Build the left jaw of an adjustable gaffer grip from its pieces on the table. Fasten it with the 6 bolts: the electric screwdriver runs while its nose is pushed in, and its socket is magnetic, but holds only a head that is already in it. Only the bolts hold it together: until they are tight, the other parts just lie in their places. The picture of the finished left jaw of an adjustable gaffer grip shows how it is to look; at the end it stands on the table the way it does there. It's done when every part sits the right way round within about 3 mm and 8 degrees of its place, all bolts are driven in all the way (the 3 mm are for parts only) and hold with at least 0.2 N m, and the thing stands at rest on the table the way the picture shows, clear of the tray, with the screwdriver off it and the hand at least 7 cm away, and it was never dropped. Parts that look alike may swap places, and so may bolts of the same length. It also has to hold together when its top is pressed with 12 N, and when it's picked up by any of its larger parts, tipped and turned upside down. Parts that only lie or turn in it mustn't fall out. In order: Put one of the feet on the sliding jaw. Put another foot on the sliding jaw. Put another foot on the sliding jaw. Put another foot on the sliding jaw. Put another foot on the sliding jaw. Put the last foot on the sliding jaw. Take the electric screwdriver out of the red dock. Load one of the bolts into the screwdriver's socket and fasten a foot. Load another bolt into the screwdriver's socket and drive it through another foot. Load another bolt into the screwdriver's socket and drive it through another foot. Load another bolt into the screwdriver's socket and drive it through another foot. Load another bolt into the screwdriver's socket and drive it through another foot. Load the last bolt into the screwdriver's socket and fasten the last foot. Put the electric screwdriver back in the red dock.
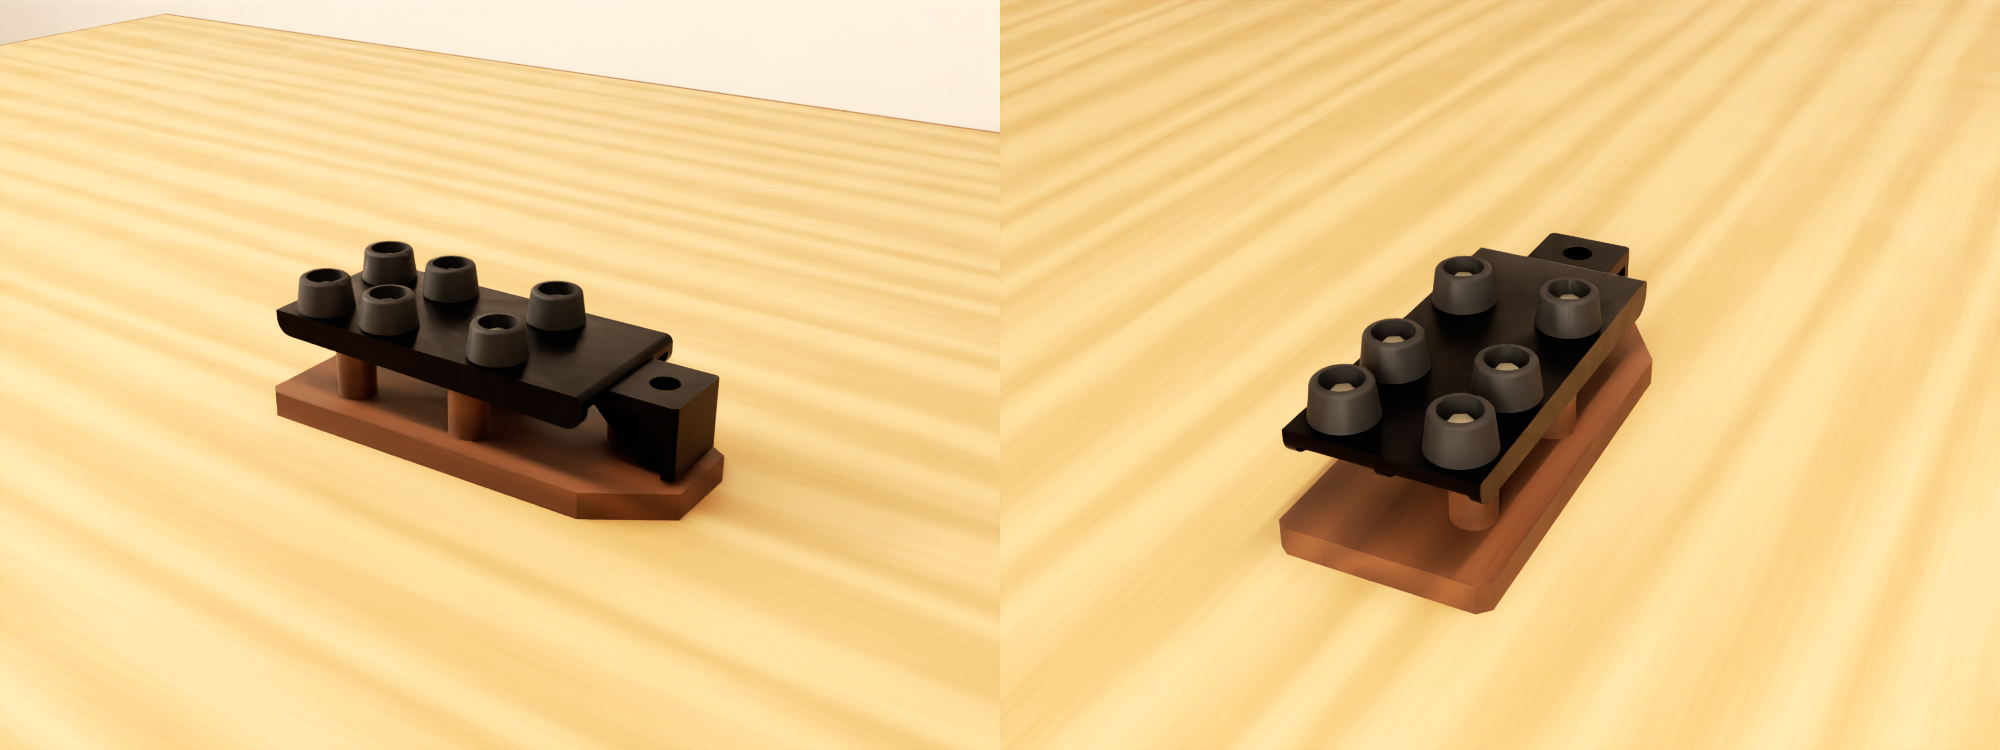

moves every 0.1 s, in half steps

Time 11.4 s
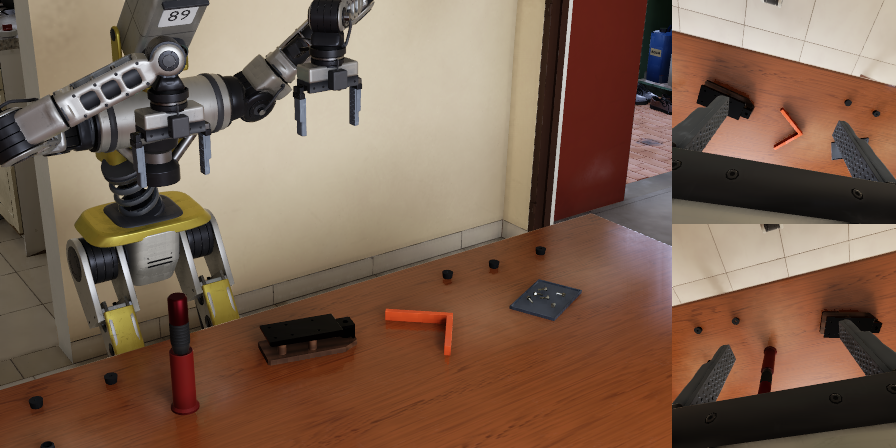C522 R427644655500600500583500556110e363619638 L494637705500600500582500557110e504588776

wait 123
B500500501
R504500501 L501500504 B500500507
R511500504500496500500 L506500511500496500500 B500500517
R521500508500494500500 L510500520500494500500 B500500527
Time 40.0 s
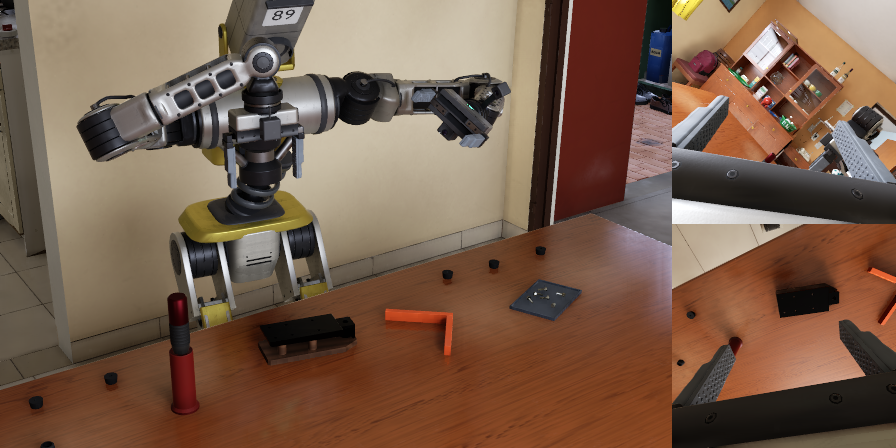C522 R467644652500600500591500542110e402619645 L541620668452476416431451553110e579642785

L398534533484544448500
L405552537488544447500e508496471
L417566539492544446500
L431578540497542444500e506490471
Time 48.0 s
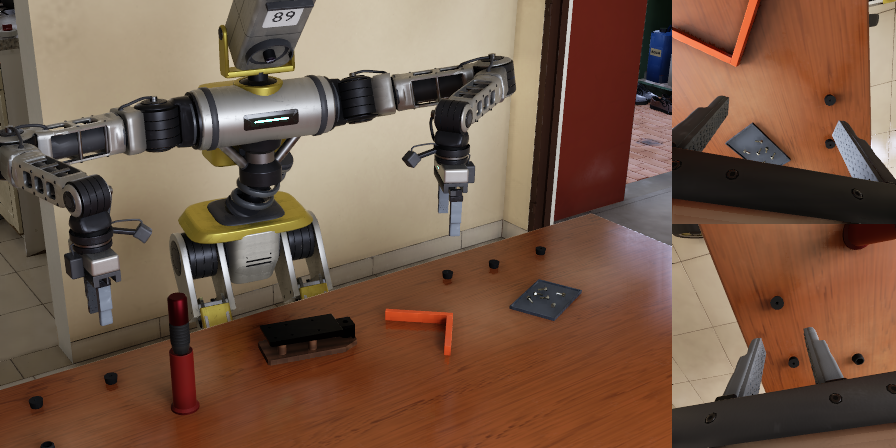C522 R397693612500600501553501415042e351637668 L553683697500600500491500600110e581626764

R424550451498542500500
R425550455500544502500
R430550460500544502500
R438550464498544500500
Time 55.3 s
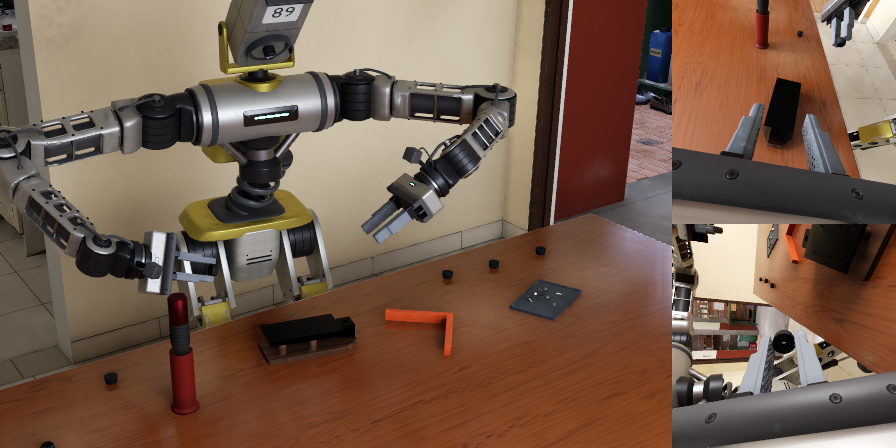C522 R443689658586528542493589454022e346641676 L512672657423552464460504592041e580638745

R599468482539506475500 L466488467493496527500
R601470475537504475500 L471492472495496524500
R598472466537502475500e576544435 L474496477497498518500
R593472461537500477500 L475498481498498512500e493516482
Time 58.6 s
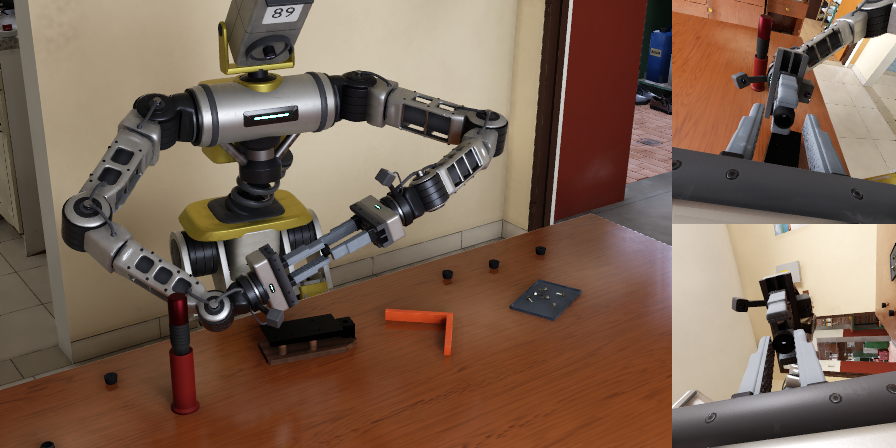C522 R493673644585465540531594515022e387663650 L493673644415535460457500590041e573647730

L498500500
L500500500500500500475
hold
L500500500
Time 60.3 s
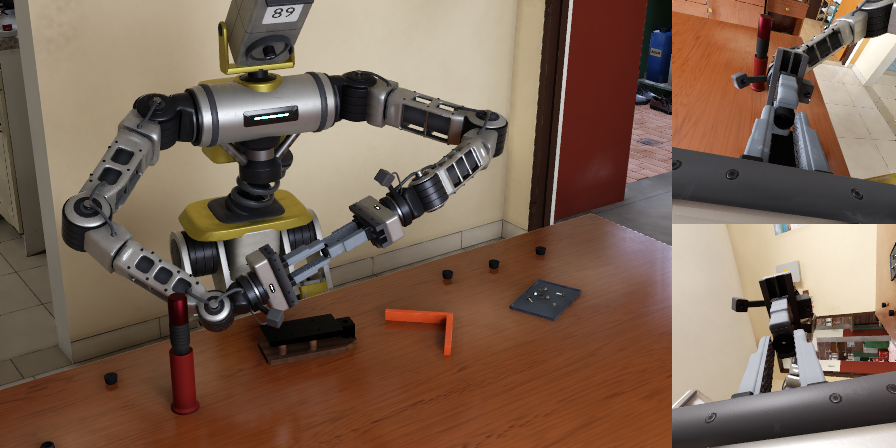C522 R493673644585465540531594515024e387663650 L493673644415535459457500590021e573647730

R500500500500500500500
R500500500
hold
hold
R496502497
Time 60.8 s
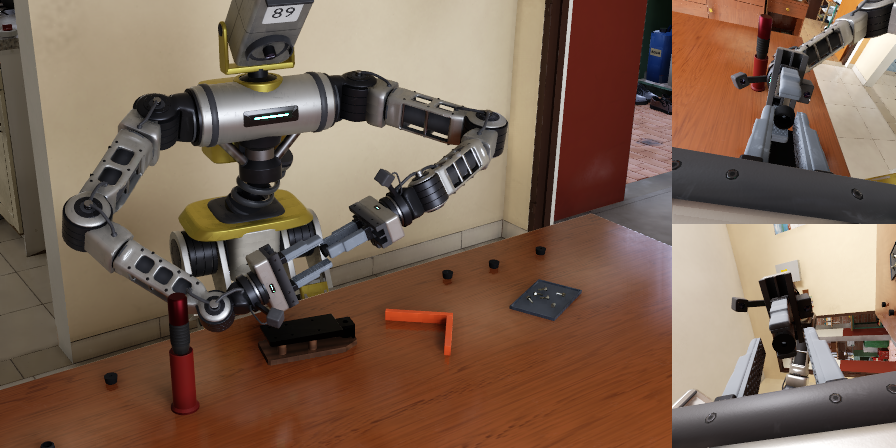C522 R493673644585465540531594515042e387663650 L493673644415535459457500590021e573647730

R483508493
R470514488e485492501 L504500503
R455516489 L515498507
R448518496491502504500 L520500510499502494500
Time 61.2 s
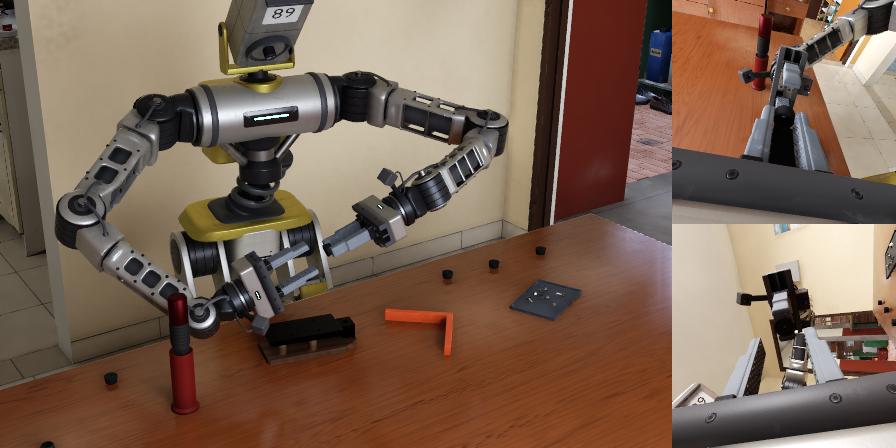C522 R486676642585466540531594514042e384662651 L495673645416535459457500590021e574647731

R447522510475504515500 L513512509496506479500
R443524520461504525500 L500526502495510462500
R432528526453504532500 L492536500495516450500e485434462
R419532527451502533500 L490540498495520444500
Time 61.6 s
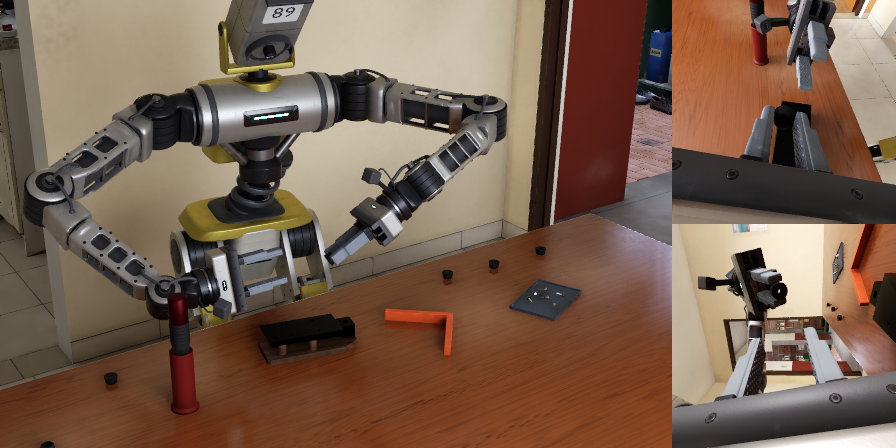C522 R472682647590496543512598485042e370653655 L495679646426557465468515594021e573638728

R412532522449498533500 L490542498495522444500
R412534514449496533500 L491546496498524445500
R414536504449492533500 L491548496500526445500
R413536495451488533500 L488546498502528445500
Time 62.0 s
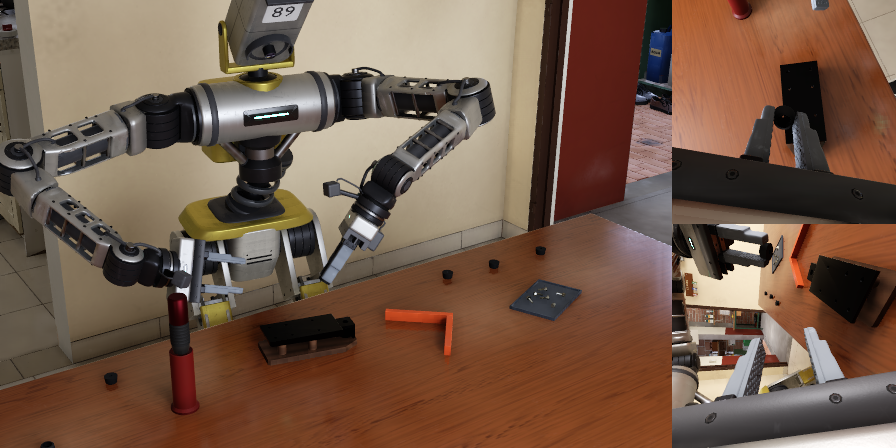C522 R453690649585534540490585449042e354642665 L493689645449583476495525597021e563626716

R412534489451486533500 L488544498504530448500
R414536483452484536500 L491542496506532450500
R413536475454480536500 L492540498509534451500e417478445
R415534465456478536500 L492534498511534453500
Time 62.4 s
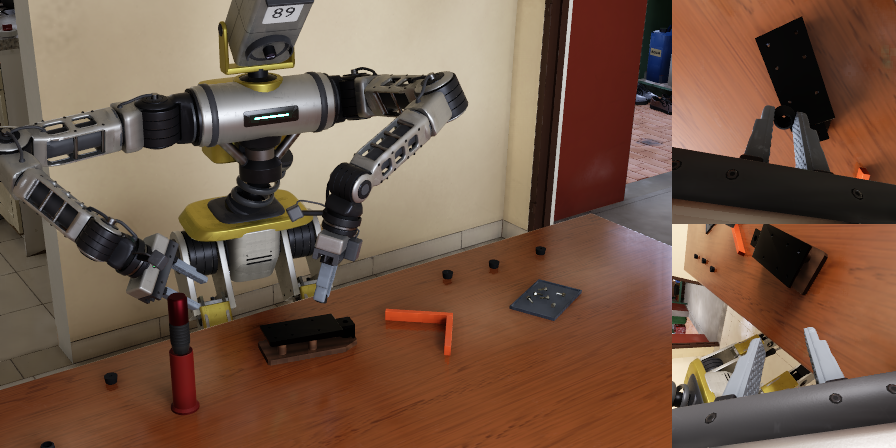C522 R434697645567567532480558421042e347639673 L491698645480597491527515595021e548620704

R416532459458476539500 L496526499515532456500
R419530456460474539500 L498524502513526466500
R422530450462472539500 L496536501508514481500
R423528444463470542500 L494542499503506493500
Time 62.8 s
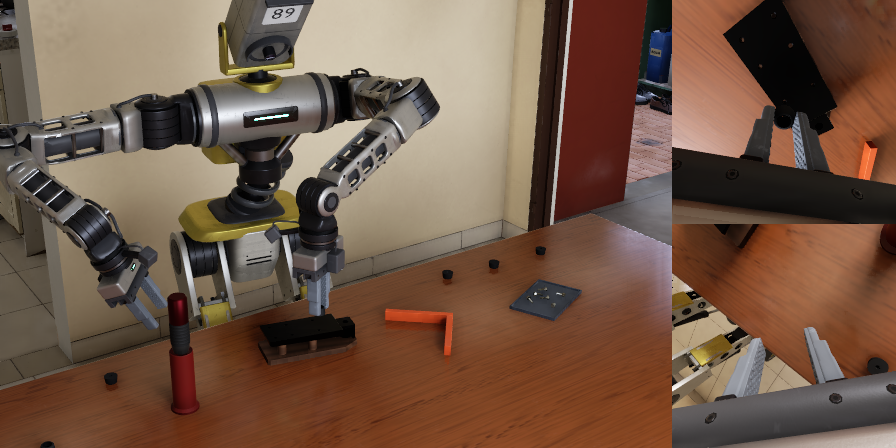C522 R416704635539590519485526405042e346638675 L490705644500600500543500590021e533622696

R429526437467470543500e514492478 L496534499500502498500
R433524434471470543500 L498522500
R442522440474470542500 L500510500
R454522452479474535500
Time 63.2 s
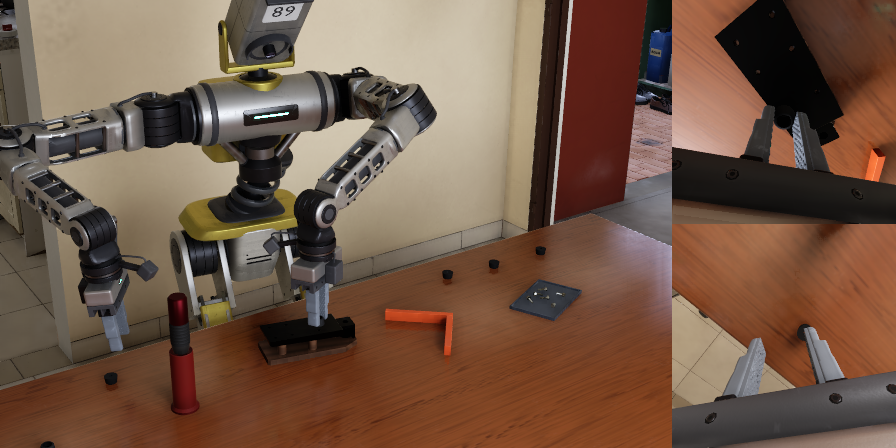C522 R403708622507600503502503400042e349637671 L490709644500600500544500590021e532624695

R470526466488484522500
R482532478496492511500
R494530489
R499522496
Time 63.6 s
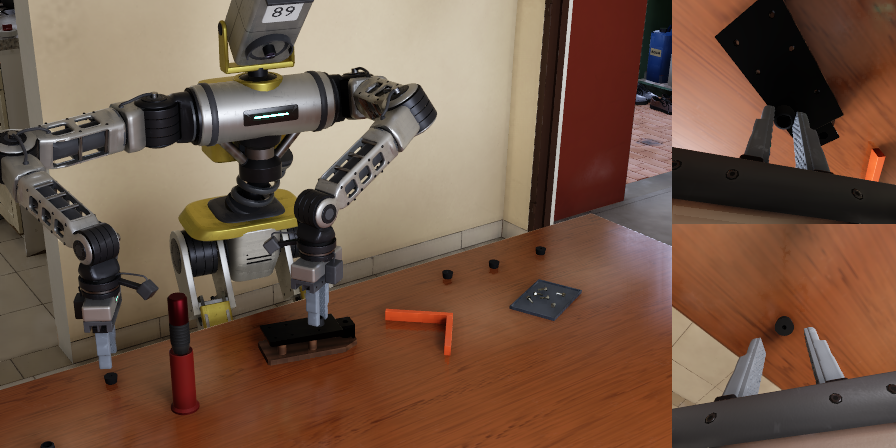C522 R399714617500600500507500400042e352638667 L490709644500600500544500590021e532624695

hold
hold
hold
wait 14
L500508500
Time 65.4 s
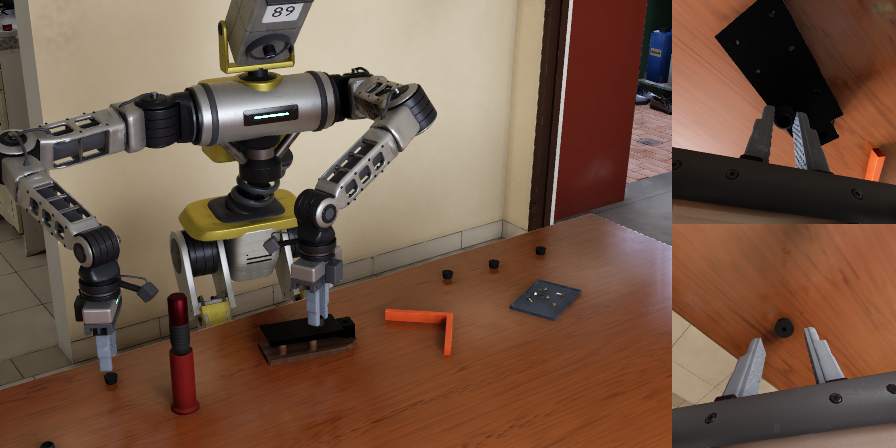C522 R399715617500600500507500400042e352638667 L490709644500600500544500590021e532624695

L502514500
L502516500
L500514500
hold
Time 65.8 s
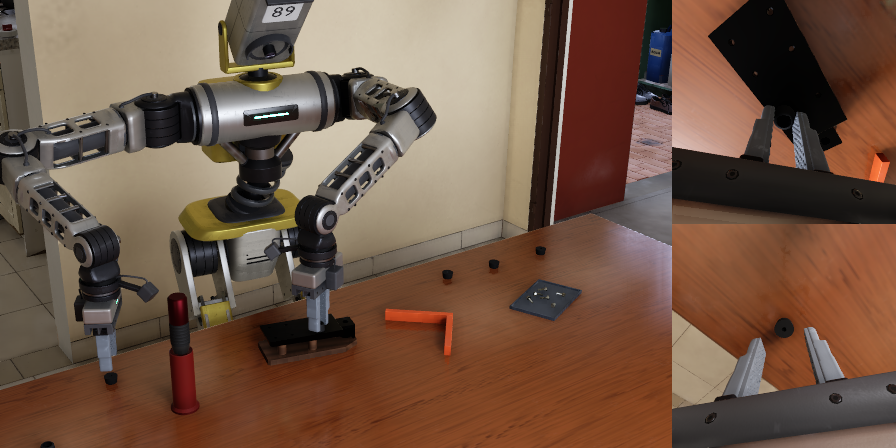C522 R399715617500600500507500400042e352638667 L490712645500600500544500590021e532626695

L500502500500500500514
L500500500500500500507
hold
hold
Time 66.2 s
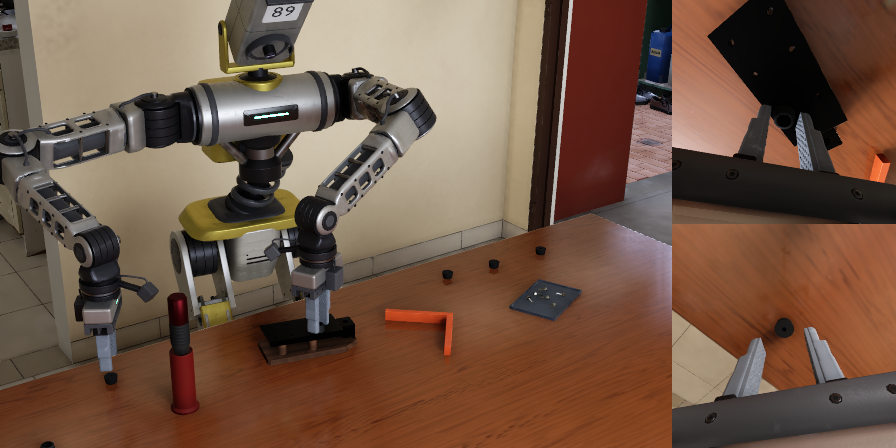C522 R399715617500600500507500400042e352638667 L490712644500600500544500590028e532626695

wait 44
R500502500
R500508500
R502518500
R502526500e505498493
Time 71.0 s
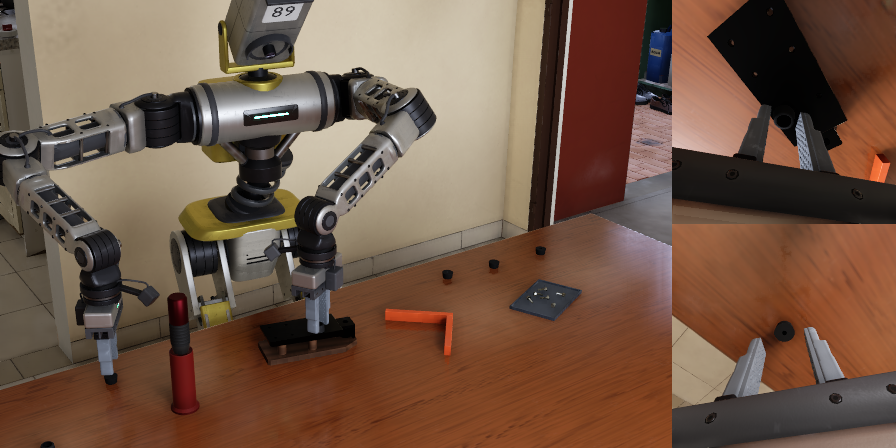C522 R400718618500600500508500400042e352639667 L490712645500600500544500590028e532626695

R500530500
R500526498
R500522500
R500512500
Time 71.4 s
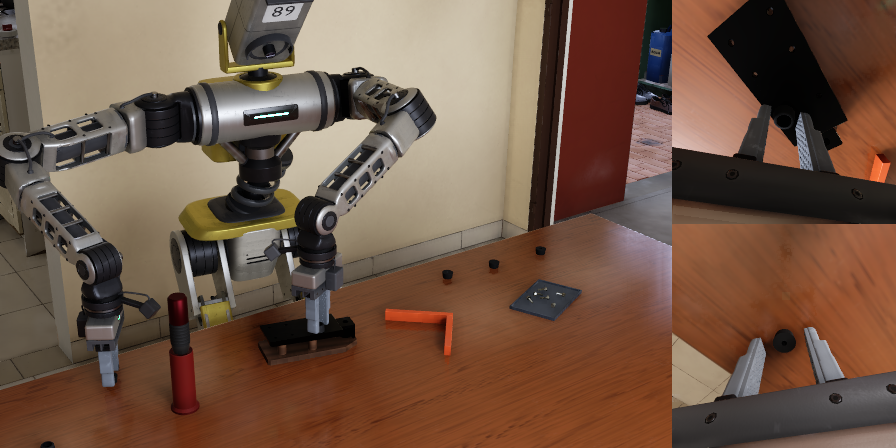C522 R400723617500600500508501400042e354639665 L490712644500600500544500590028e532626695

hold
hold
R498500500500500500476
hold
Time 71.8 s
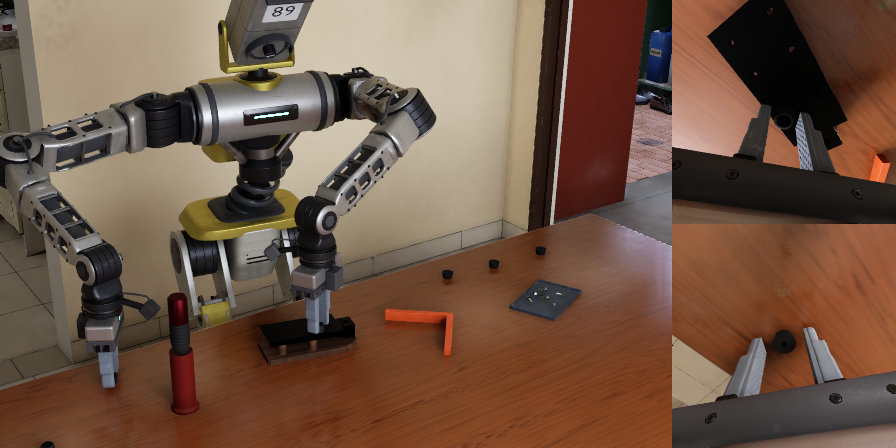C522 R399723617500600500508500400025e354639665 L490712645500600500544500590028e532626695

hold
hold
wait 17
R502492500 L500492500
R502476500 L500476500
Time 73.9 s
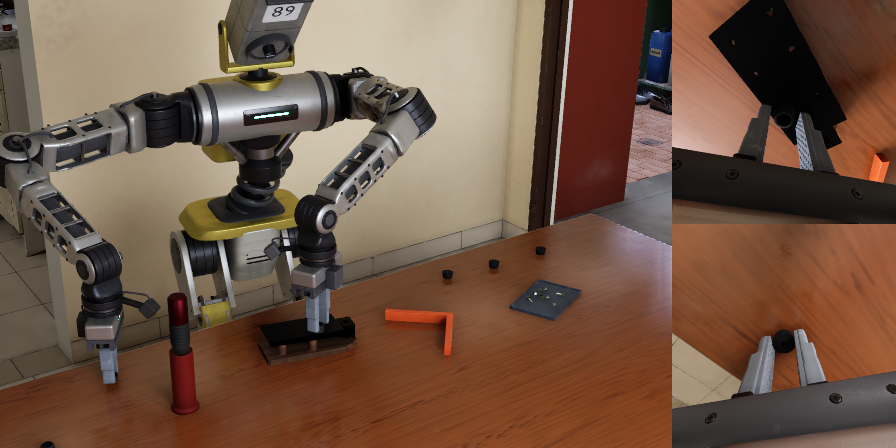C522 R400722617500600500508500400022e354639665 L490711644500600500544500590028e532626695

R510464502499500496500 L504462501500498502514
R523458507500496492500 L512454500501496506500
R546456513499490484500 L514460501501488518500
R571456522499482471500 L508476502501478535500
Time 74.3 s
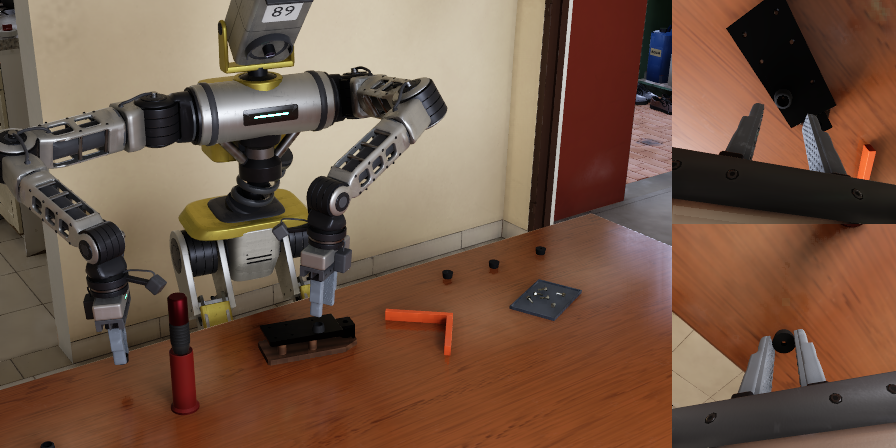C522 R407713619509600500513498401022e352638667 L492702645490600499537504593042e537622697

R590456528499480465500 L502484502505470546500
R598454529497480463500 L500484500508468553500
R598452529495478462500 L504482499512468555500
R596452529493478460500 L509482498516468554500
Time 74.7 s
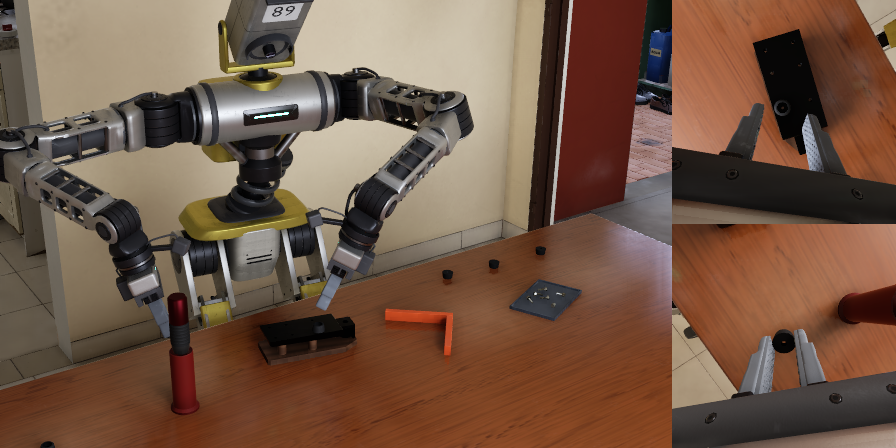C522 R428703626536593500527490404022e351637668 L493699645453588500512506599042e552630704

R596454529492478460500 L511480498518470554500
R596456529490480459500e505496495 L513478498520472555500
R596454529488480459500 L515478499524474556500
R596450529486482459500 L515476499526478554500
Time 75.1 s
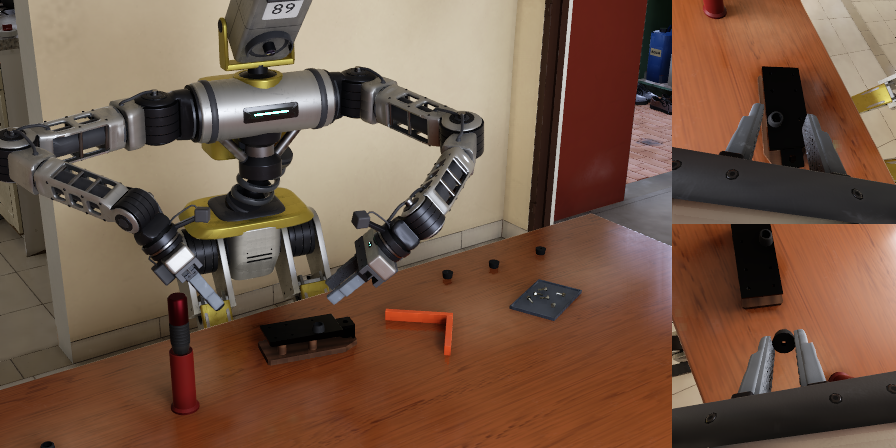C522 R449693632562578500536472411022e352637667 L495694644422562499491490599042e559642711

R596450529486482459500 L515476499528482554500
R596450529485484460500 L515472499530484555500
R596452531483486462500e527504475 L515474499532486555500
R596452531483488462500 L516472499534490555500
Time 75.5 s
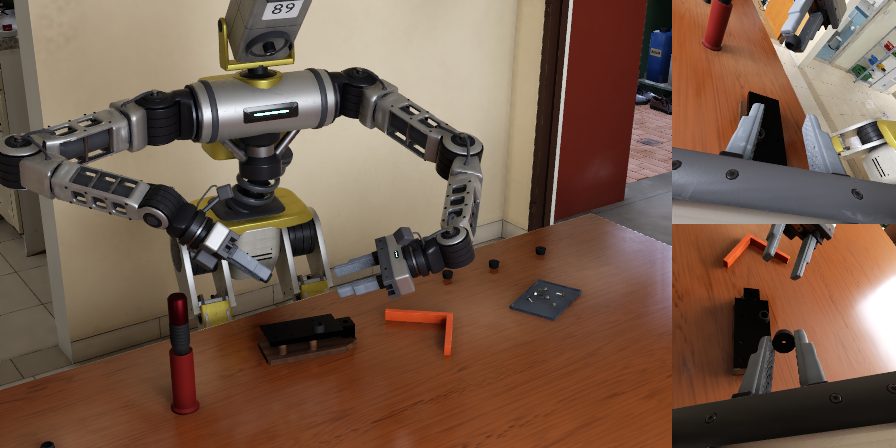C522 R470682638582557500534451420022e357639663 L499688644403526500489463592042e559654714

R592454528483488462500 L518472499534494554500e482548497
R586458527481490462500e538516471 L518474499534498554500
R575466523484492468500 L515476499534500554500e465546489
R560480514491496482500e543492470 L510476500531502551500
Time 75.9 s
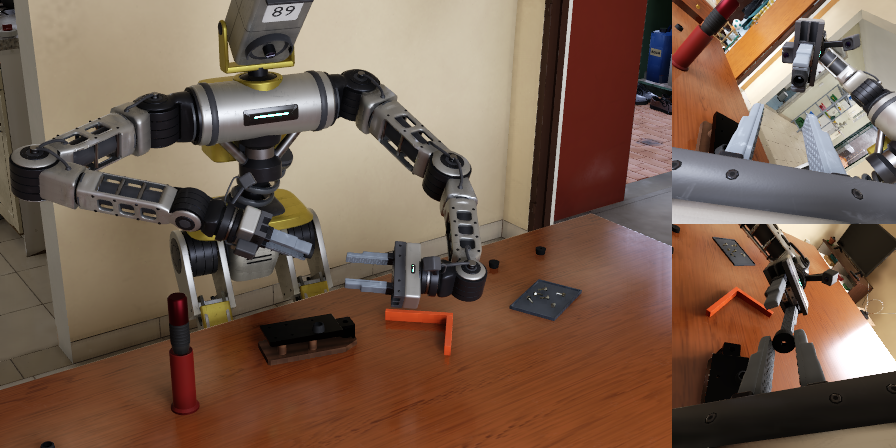C522 R487674644593536501526435429022e365642656 L502683644401487499508440579042e553663712

R546500507497498493500 L506480501526504544500
R532502502 L500472498518506532500
R516506503 L492476498513504519500
L482484499
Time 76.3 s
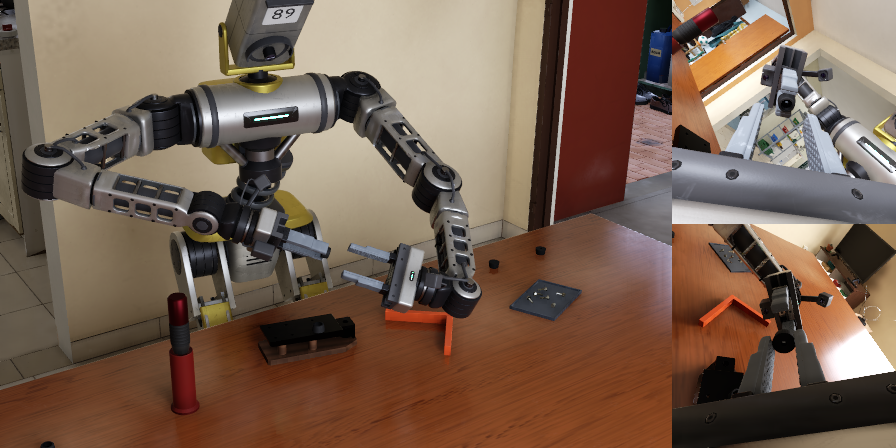C522 R493674644594534501525434429022e372639652 L502678644406467499523433570042e548669711

L484492499
R500500500 L490496500
hold
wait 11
L498500500
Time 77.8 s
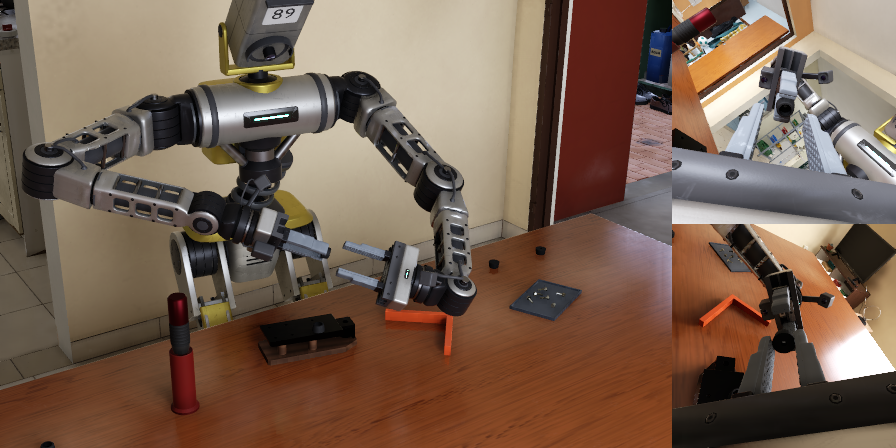C522 R493675644594535501525434429022e372639651 L500677644406467499523433571042e549669711

L491498502
L483494505
L479492504
L477490502
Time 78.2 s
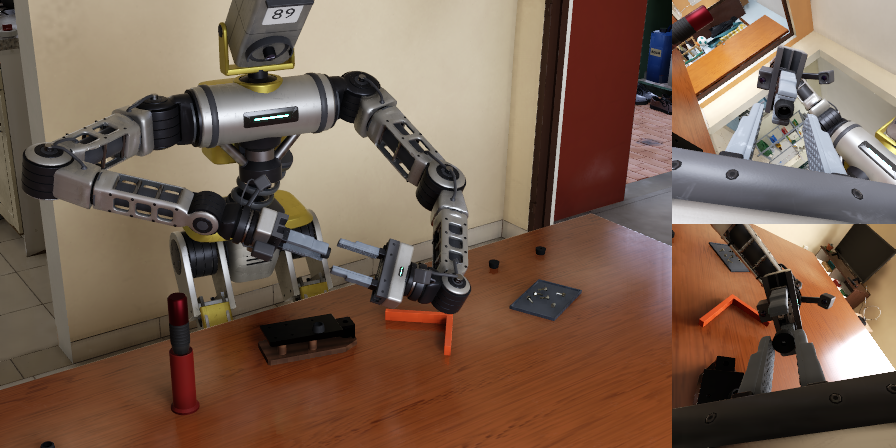C522 R493674644594535501525434429022e372639651 L497676644406467499523433571042e550669713

L480492500
L484496501
L492498500
hold
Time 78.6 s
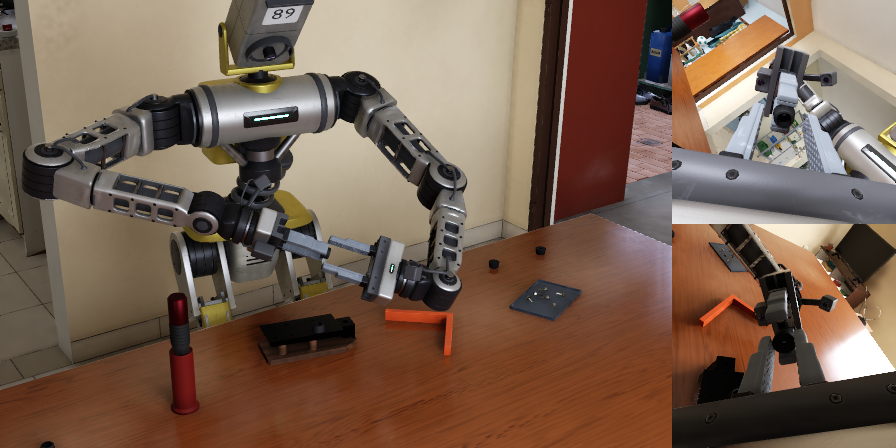C522 R493675644594535501525434429022e372639651 L493675645406467499523433571042e551669713

hold
L500500500500500502475
hold
hold
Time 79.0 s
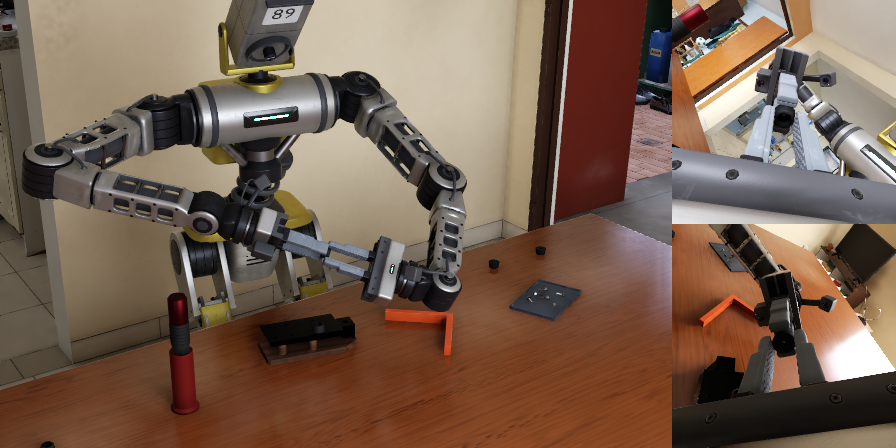C522 R493674644594535501525434429022e372639651 L493675645406466499523433571021e550670713

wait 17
R500500500500500500520
hold
hold
hold
hold
hold
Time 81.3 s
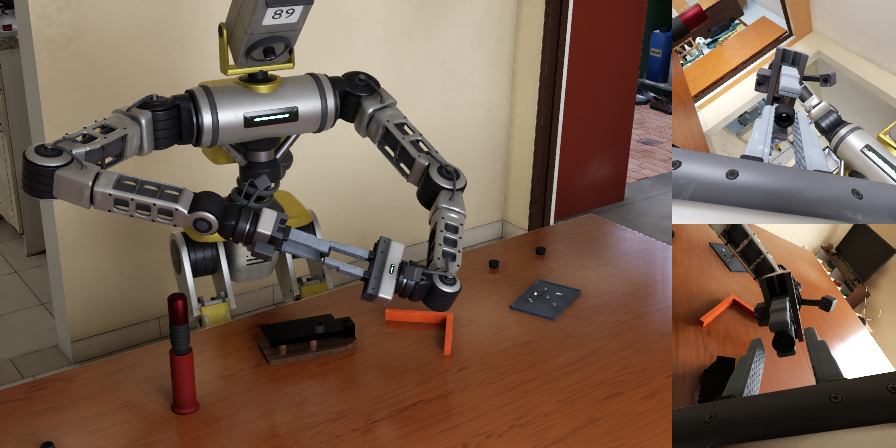C522 R493675644594535501525434429042e372639652 L493675645406466499524433571021e550670713

R494496499
R480492498
R462492499 L506504501
R450490496 L518512501
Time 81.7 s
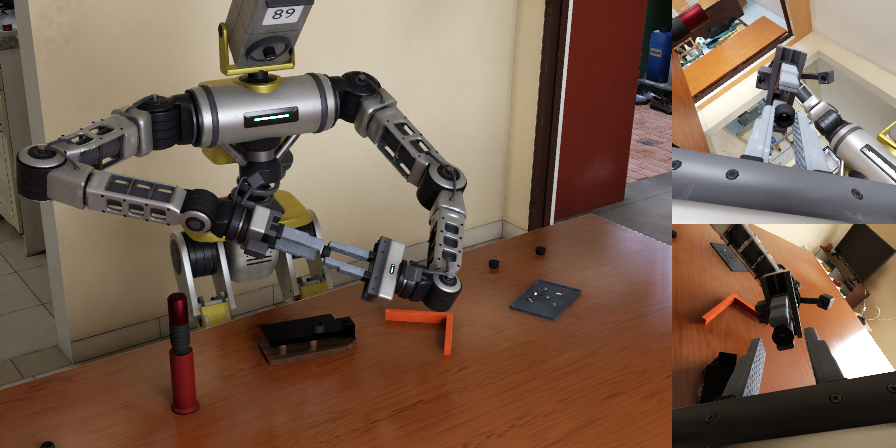C522 R489673644594535501525434429042e367641654 L494675645406466499524433571021e550670713

R441496491507506503500 L518518503496500491500
R436508486522514512500 L505522505486496477500
R426518482533522521500 L495524507477494463500
R414528479536526523500 L493526507470496454500
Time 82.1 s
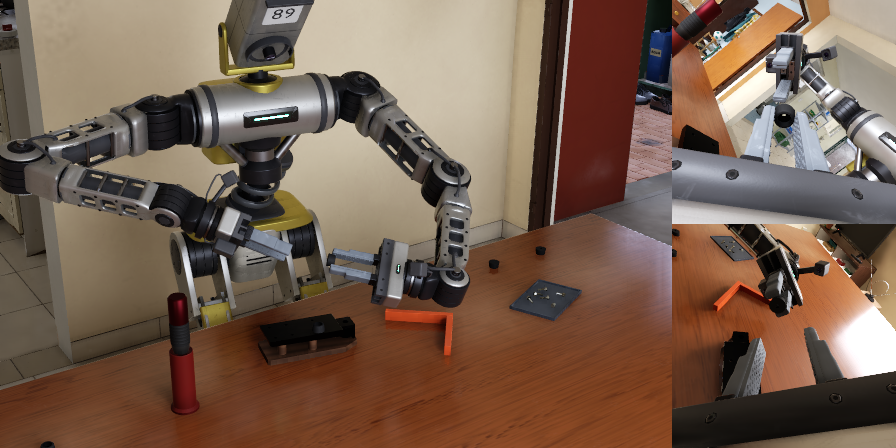C522 R475674641591542497523447419042e356640663 L495680646402481499512438577021e554667714

R405534474536530523500 L491526506469498449500
R404534471536532523500 L486526508467500447500e533446508
R404530467534532523500 L486526510467504447500
R406530461531532520500 L486528510467506447500
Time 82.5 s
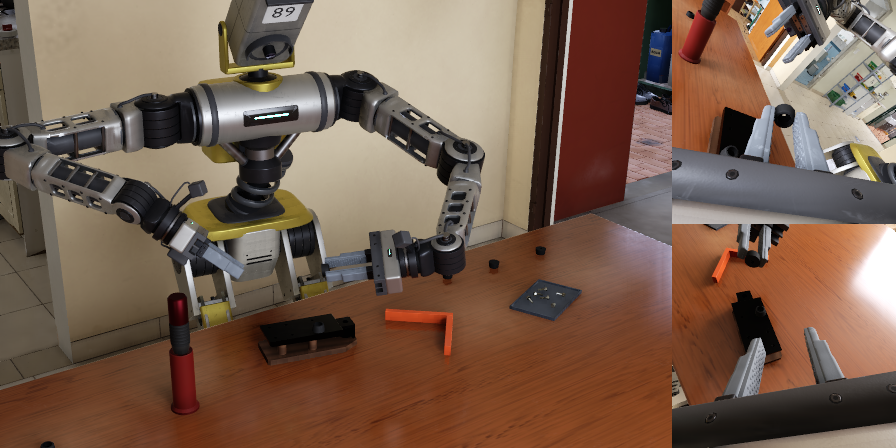C522 R454681635580559491509473404042e347637674 L493685647402519500492458591021e560656716

R409532456531536520500 L486530510469510447500
R412534450531540520500 L488528510469514447500
R415532445531542520500 L490528508471516448500
R420532442529544520500 L490528508473518448500
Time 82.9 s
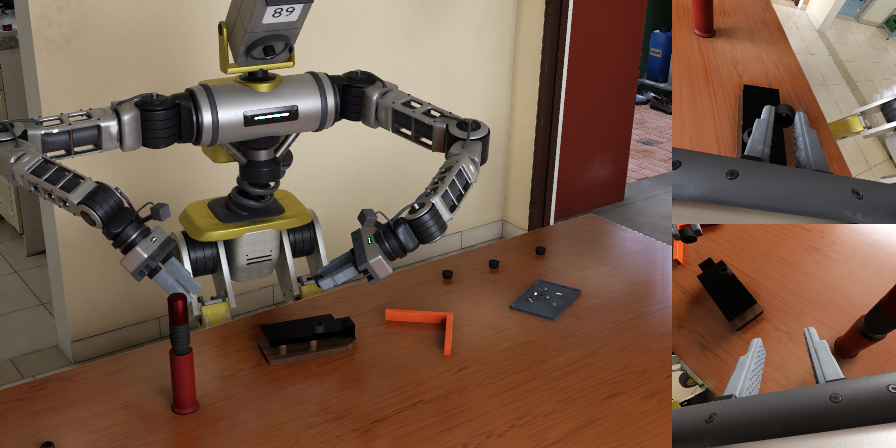C522 R435688625567572485482496402042e343637679 L490691649417556500489485598021e562646715

R422532438525544519500 L490526510475522448500e486434477
R421532436523544519500 L492524511477524449500
R422528432521546518500e509496483 L492522509480526447500
R426528429519550516500 L492520509482528448500
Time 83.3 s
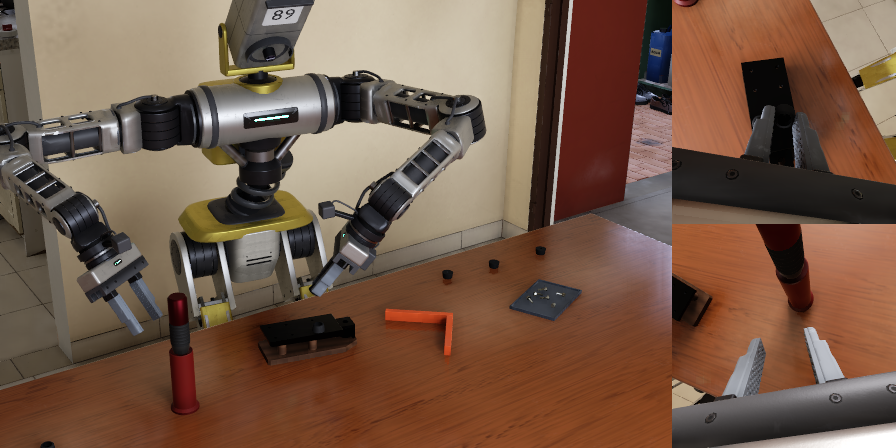C522 R417695611551584479450509414042e344638677 L488697651444583500505504600021e558632709

R431530426517550516500 L494520509486530448500
R435532424515550515500 L498518508488532447500
R439530423513548515500 L501514506491532449500
R442528420510548514500e537498454 L503512505495530452500
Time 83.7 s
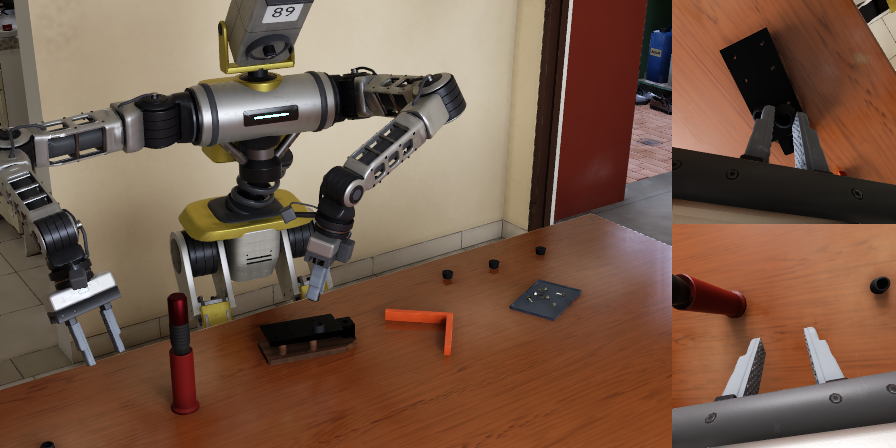C522 R403702595532591475421511440042e349638670 L488701653480598500531507595021e545620702

R445526414508550514500 L499518504497524463500
R450524411506550513500 L493528507499514475500
R455524416503550515500 L490534508500506488500
R462520423499548514500 L493530505
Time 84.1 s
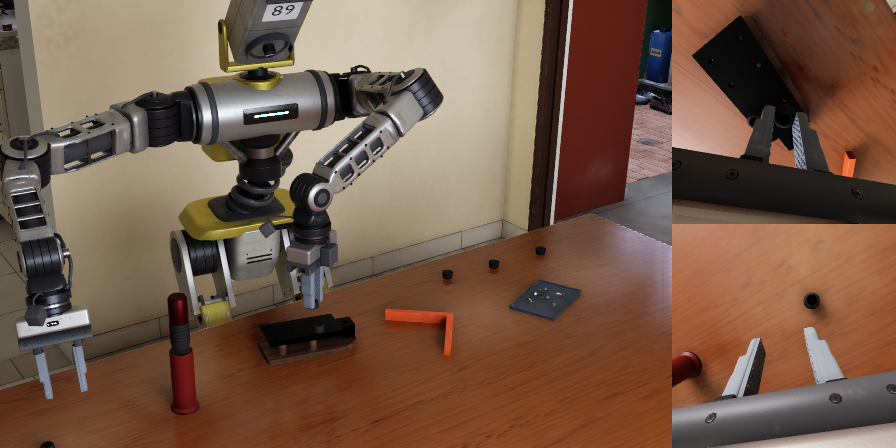C522 R392707576513595471404505473042e361639659 L487706654500600500543500590021e535618697

R469524437498538510500 L498520502
R480532453499522506500 L500510500
R489534471499510504500
R496530489
